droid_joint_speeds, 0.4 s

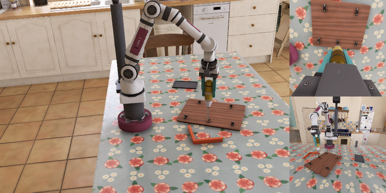R joints 12 18 112 -9 57 -96, 355 -55 164, 4 8 -100, 91 -42 0, 36. Camera 45 -1306 819, 1 89 -46, 100 -4 -7

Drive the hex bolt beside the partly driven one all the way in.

[0.01, 0.08, -0.19, -0.07, 0.21, -0.04, 0.67]
